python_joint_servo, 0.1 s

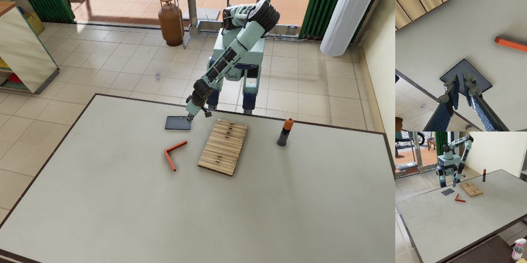R joints -29 60 -49 111 40 33 70, 447 -166 79, -11 -34 -93, 95 -32 0, 11. Torso joints 408. Base. Camera 1201 130 1025, -57 -20 -80, -23 97 -8
arm.servo_j([-0.511, 1.054, -0.851, 1.931, 0.689, 0.583, 1.230])
arm.gripper.move(0.011)
torso.move(0.408)
base.move(0.000, 0.000, 0.000)

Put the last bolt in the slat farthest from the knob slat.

arm.servo_j([-0.506, 1.138, -0.916, 1.919, 0.684, 0.636, 1.346])
